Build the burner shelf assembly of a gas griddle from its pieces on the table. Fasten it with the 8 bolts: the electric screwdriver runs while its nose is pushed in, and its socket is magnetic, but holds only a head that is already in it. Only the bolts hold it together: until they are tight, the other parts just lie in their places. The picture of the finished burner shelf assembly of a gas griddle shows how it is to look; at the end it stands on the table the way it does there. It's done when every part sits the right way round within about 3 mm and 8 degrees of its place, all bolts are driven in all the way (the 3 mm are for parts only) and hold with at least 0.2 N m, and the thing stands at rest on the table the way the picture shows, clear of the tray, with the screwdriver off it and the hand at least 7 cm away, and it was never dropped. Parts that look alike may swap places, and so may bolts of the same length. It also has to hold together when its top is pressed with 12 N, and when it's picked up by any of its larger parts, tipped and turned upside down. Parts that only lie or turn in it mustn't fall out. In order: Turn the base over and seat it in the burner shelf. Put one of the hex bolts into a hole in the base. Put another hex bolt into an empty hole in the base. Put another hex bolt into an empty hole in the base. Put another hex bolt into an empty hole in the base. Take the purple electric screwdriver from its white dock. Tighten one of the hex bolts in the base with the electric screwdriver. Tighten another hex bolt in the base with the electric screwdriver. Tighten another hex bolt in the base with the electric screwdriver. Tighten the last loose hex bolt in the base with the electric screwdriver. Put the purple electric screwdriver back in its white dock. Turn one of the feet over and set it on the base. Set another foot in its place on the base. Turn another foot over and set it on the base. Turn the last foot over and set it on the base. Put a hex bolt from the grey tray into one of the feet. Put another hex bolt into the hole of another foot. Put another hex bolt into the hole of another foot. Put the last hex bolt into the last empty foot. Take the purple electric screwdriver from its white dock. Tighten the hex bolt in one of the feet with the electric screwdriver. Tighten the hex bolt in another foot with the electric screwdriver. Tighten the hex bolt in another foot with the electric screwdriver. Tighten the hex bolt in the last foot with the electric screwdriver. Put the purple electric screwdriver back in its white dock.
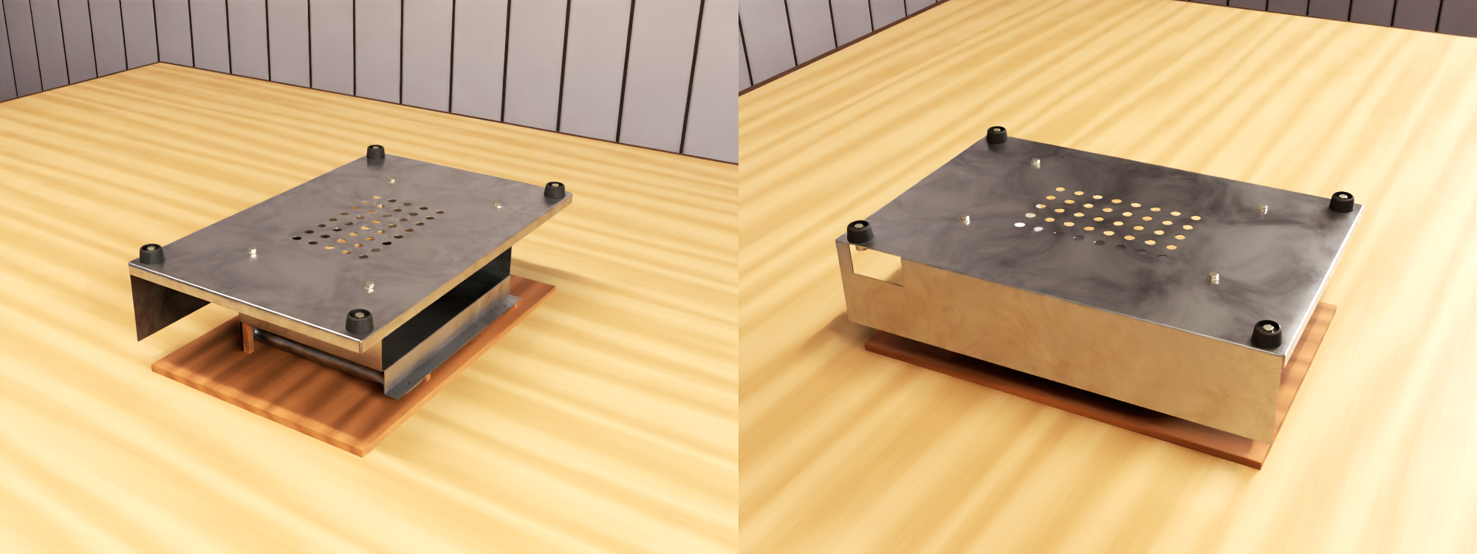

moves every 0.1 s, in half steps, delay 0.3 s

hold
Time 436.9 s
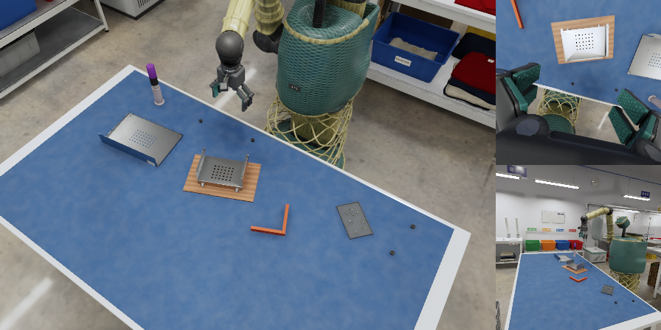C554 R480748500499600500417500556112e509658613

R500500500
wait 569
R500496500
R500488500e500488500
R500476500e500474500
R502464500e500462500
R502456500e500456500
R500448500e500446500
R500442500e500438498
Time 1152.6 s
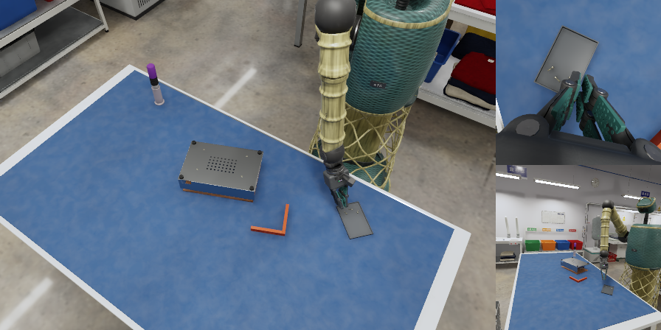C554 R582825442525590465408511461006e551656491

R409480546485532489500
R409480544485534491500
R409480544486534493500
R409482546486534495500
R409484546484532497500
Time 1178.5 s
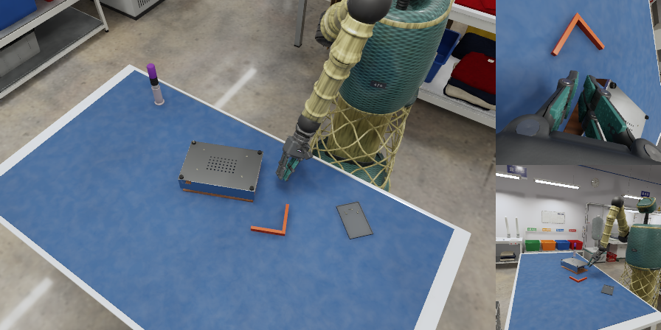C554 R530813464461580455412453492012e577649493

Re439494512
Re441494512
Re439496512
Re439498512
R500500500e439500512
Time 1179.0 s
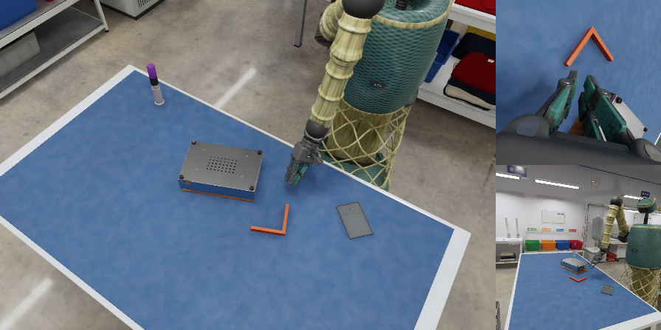C554 R536814461463582457413453484013e571647495

Re439502514
Re437504516
Re435506516
Re435508516
Re433510518
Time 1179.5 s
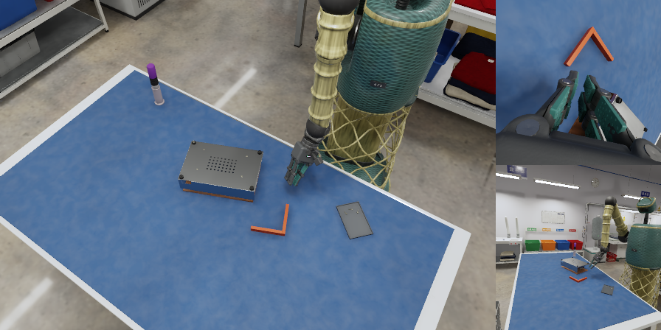C554 R536814461463582457413453484013e555647498

Re431514520
Re431516520
Re430520522
Re428522521
Re428524521
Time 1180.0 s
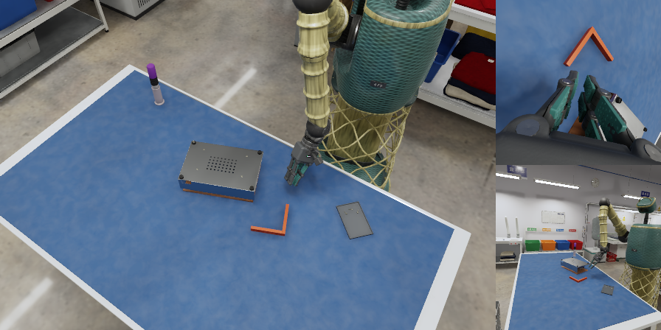C554 R536814461463582457413453484013e537649503

Re428528523
Re430532526
Re430534526
Re430538526
Re432540526
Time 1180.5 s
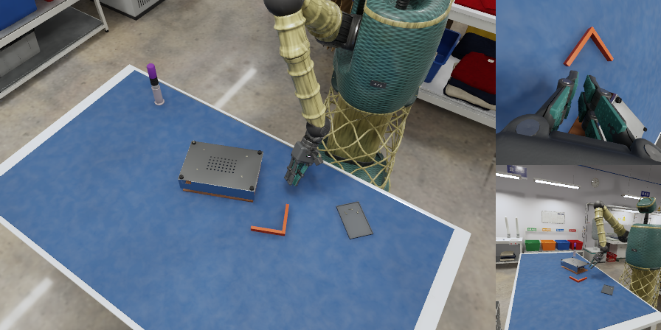C554 R536814461463582457413453484013e518655508

Re434544526
Re436546528
R502502500e440548526
R531506482504494496500e478532497
R569512462511488491500
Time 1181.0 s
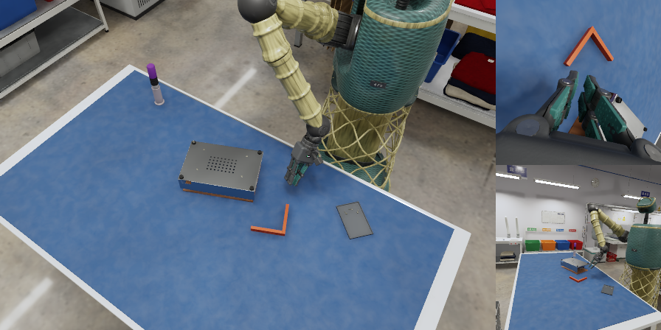C554 R536814461463582457413453484013e499665515

R591516450513486485500e541504447
R598516448513486479500
R591516452514488473500e526514464
R587516451514488473500
R589518450514488475500e531516458
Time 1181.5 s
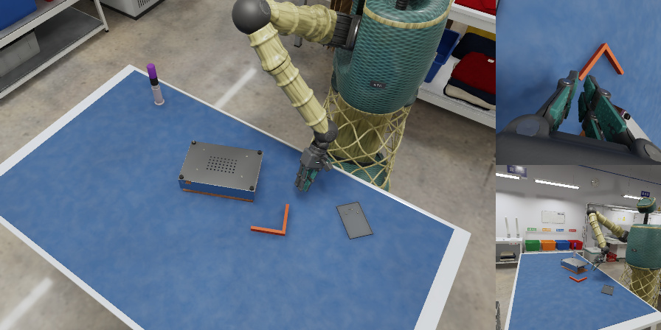C554 R548816454471587460412460475013e498672511

R592518448516488477500
R589522450519486479500e541526449
R587522451521486481500
R581524455523484487500e529556448
R575526459524482496500
